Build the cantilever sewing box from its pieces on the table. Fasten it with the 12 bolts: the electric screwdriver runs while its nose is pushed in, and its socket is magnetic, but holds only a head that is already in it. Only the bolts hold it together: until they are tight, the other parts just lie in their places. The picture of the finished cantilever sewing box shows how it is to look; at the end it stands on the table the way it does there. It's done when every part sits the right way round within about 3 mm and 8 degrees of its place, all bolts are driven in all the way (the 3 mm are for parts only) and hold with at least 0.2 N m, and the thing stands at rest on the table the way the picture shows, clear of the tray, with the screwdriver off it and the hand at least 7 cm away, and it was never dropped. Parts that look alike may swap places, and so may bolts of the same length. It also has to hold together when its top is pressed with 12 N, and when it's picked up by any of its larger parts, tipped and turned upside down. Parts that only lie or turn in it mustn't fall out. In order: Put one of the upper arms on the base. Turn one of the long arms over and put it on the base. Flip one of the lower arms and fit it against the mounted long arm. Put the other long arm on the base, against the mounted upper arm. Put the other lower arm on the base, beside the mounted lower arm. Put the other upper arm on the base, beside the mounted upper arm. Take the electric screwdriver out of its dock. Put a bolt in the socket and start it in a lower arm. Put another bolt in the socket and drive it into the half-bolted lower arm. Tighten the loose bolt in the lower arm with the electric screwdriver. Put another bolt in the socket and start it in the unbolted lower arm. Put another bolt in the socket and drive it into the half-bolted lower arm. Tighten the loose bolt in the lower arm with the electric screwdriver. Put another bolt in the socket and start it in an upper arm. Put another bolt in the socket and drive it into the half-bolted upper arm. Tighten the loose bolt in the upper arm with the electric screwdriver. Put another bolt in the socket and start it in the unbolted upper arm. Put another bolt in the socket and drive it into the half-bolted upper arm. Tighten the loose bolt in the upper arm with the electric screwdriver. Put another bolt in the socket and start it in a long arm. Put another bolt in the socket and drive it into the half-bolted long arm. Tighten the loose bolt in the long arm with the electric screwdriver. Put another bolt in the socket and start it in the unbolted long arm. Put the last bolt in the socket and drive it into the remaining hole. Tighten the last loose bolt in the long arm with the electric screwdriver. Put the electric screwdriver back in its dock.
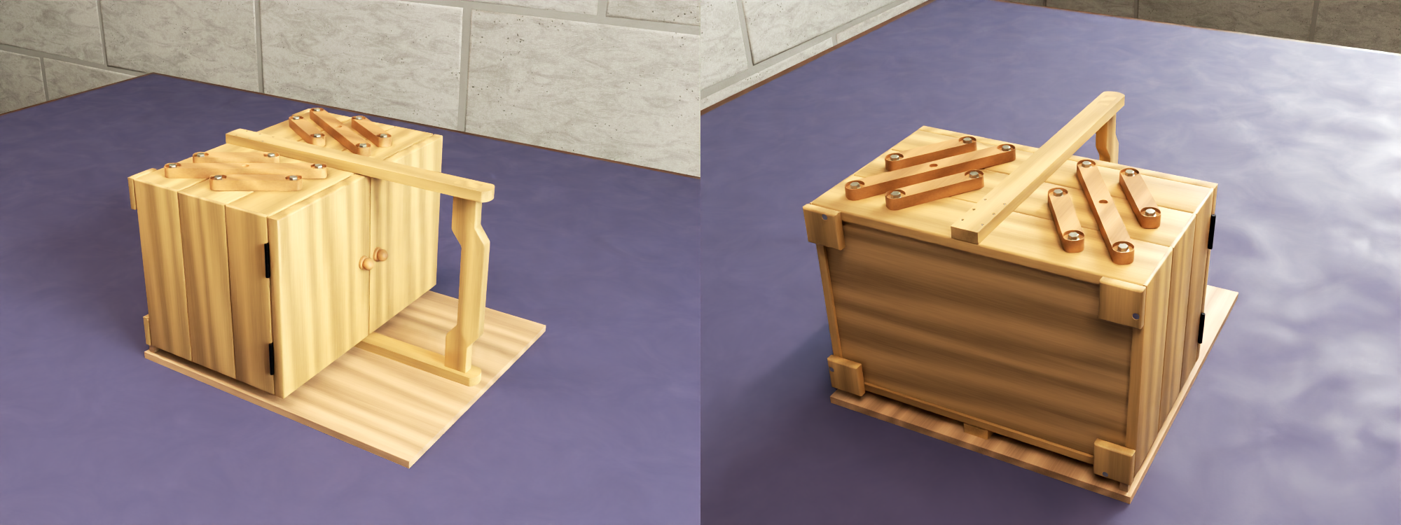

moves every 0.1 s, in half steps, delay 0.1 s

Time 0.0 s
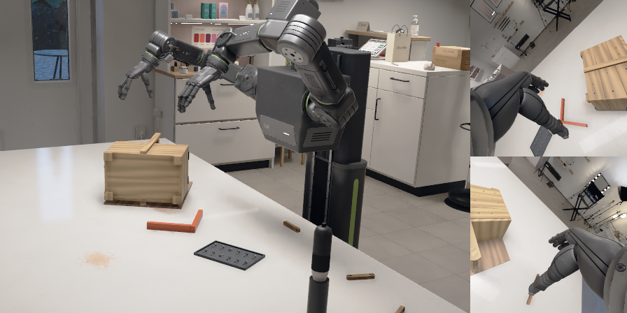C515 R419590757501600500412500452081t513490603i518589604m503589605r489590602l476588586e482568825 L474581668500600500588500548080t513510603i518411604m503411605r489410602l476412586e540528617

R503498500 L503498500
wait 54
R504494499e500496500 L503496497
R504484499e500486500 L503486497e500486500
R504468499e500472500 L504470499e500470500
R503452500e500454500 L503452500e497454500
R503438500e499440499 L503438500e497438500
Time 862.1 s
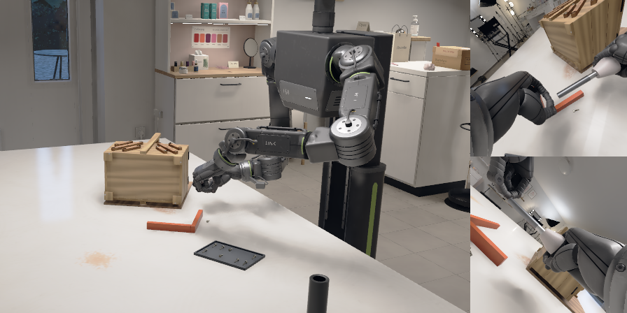C515 R481642676430572494429430487000t513540601i515547604m504530598r489539603l476541592e543624756 L484636643503598522599500487000t516464591i516457591m506463553r491464547l481465543e570582592

hold
Rt500515493
hold
hold
Rt500516492
Rl502499500
hold
hold
Ri502484492m500497498
Rl501498499
Ri502483492
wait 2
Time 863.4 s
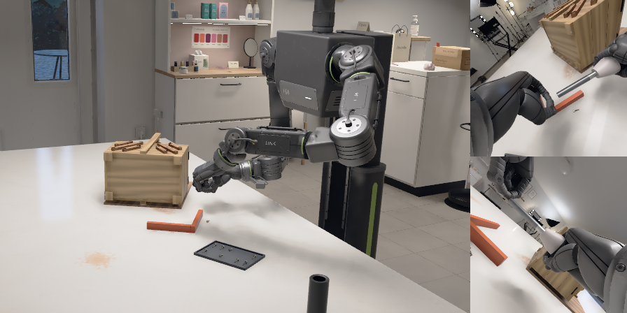C515 R481642676430572494429430487000t513540601i515547604m504530598r489539603l476540591e543624756 L484636643503598522599500487000t516464591i516457591m506463553r491464547l481465543e570582592

Ri501485493
Ri500486494
Ri501485493
Ri502482491
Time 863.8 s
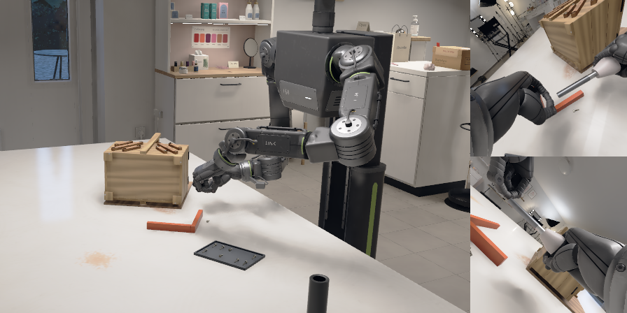C515 R481642676430572494429430487000t513540601i514547604m504530598r489539603l476540591e543624756 L484636643503598522599500487000t516464591i516457591m506463553r491464547l481465543e570582592

Ri502483492
Ri500486493
Ri499490495
Ri500487494
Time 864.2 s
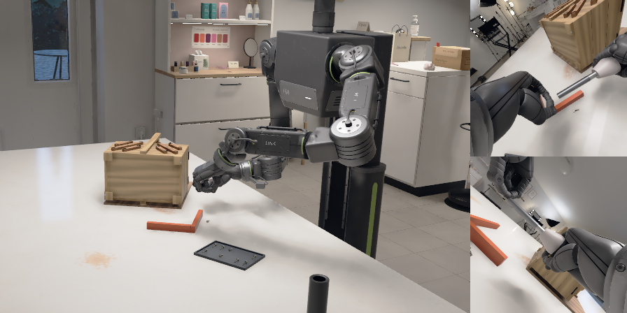C515 R481642676430572494429430487000t513540601i515547604m504530598r489539603l476540591e543624756 L484636643503598522599500487000t516464591i516457591m506463553r491464547l481465543e570582592

Rt500515493i501484493
Ri500486494
hold
Rt500515493i498490496
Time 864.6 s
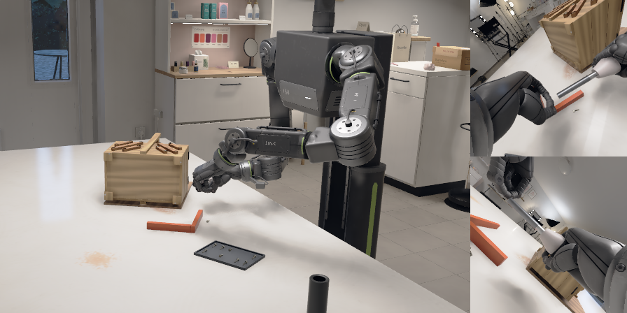C515 R481642676430572494429430487000t513541601i520545604m504530598r489539603l476540591e543624756 L484636643503598522599500487000t516464591i516457591m506463553r491464547l481465543e570582592

Ri496496498
Ri497495498l501498500
Ri498489495
Ri499487494
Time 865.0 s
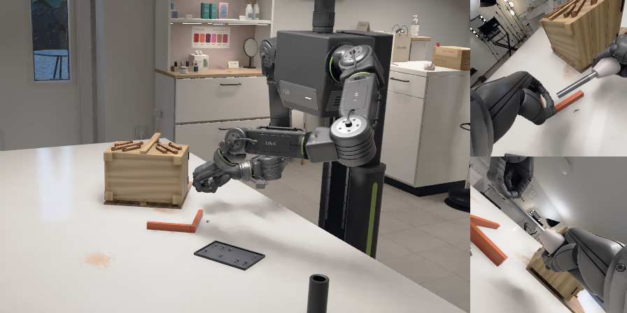C515 R481642676430572494429430487000t513541601i518547604m504530598r489539603l476540592e543624756 L484636643503598522599500487000t516464591i516457591m506463553r491464547l481465543e570582592

Rl502499499
Rt501514494l503499499
Ri497491497
Ri497492497l502498499
